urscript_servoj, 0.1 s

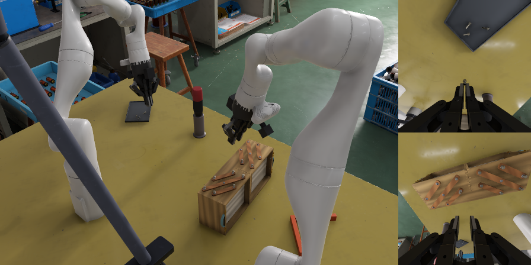R joints 15 28 -37 95 7 49 34, 402 45 226, 1 30 -95, -99 11 2, 20. L joints -37 46 -8 79 -7 75 126, 479 527 117, -17 -34 -92, 99 -6 -16, 3. Camera -348 -544 945, 57 56 -60, 68 -73 -4
servoj([0.2620, 0.4858, -0.6391, 1.6580, 0.1137, 0.8510, 0.5859]) # right
rq_move(195) # right
servoj([-0.6460, 0.8028, -0.1349, 1.3744, -0.1159, 1.3035, 2.1915]) # left
rq_move(247) # left

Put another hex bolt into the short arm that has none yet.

servoj([0.3582, 0.4430, -0.5774, 1.6596, 0.1269, 0.8176, 0.3949]) # right
servoj([-0.6206, 0.7773, -0.1079, 1.3663, -0.1650, 1.3707, 2.0379]) # left
rq_move(244) # left
